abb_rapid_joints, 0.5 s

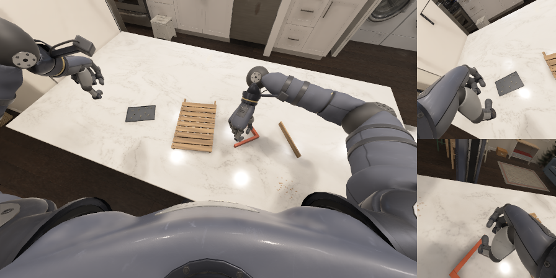R joints 65 39 -78 96 109 -96 -71, 386 -156 94, -20 -24 -95, -69 72 -4, 10, tips 17 29 106, 18 65 107, 6 44 74, -10 40 66, -21 39 59. L joints 45 68 -24 128 59 -98 53, 469 332 273, 0 0 -100, -98 -21 0, 18, tips 17 -24 106, 17 -70 108, 6 -44 74, -10 -40 66, -22 -39 59. Torso joints 664. Base. Camera 114 -1 596, 47 -1 -89, -2 -100 0
T_ROB_R: MoveAbsJ [65.4,39.4,-78.2,96.2,108.9,-95.7,-71.1], vmax, fine, tool0;
T_ROB_R: g_MoveTo 9.7;
T_ROB_R: Set_thumb [17.4,29.5,106.3];
T_ROB_R: Set_index [18.0,64.7,107.5];
T_ROB_R: Set_middle [6.2,43.7,74.1];
T_ROB_R: Set_ring [-10.2,40.0,65.8];
T_ROB_R: Set_little [-21.3,39.4,59.2];
T_ROB_L: MoveAbsJ [45.4,67.6,-24.4,128.2,58.6,-97.7,53.2], vmax, fine, tool0;
T_ROB_L: g_MoveTo 17.7;
T_ROB_L: Set_thumb [17.0,-23.9,106.2];
T_ROB_L: Set_index [17.0,-69.5,107.6];
T_ROB_L: Set_middle [6.3,-43.8,73.9];
T_ROB_L: Set_ring [-10.1,-40.3,66.2];
T_ROB_L: Set_little [-21.6,-39.2,59.3];
Set_torso [664.2];
Set_base [0.0,0.0,0.0];

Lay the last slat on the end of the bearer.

T_ROB_R: MoveAbsJ [47.0,59.7,-58.4,85.4,109.7,-90.4,-86.9], vmax, fine, tool0;
T_ROB_R: g_MoveTo 10.0;
T_ROB_R: Set_thumb [17.4,29.6,106.6];
T_ROB_R: Set_middle [6.1,43.9,73.4];
T_ROB_R: Set_ring [-10.2,40.1,65.9];
T_ROB_R: Set_little [-21.2,39.5,58.9];
T_ROB_L: MoveAbsJ [45.4,67.7,-24.4,128.1,58.6,-97.6,53.2], vmax, fine, tool0;
T_ROB_L: Set_thumb [17.0,-24.0,106.1];
T_ROB_L: Set_index [17.4,-69.2,107.6];
T_ROB_L: Set_middle [6.3,-43.9,73.7];
T_ROB_L: Set_ring [-10.2,-40.2,65.3];
T_ROB_L: Set_little [-21.5,-39.2,59.3];
